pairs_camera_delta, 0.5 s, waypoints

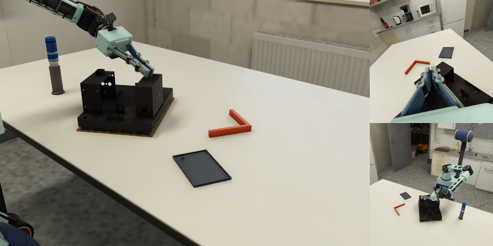R -115 -159 1174, 69 63 -35, -65 33 -69, 6. Base. Camera 514, 0 -91 -42

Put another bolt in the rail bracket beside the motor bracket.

position x=+4 y=-8 z=-10 rotation rx=+14.8 ry=-15.1 rz=+15.6 grip=+1 | base forward=+0 left=+0 turn_left=+0.0
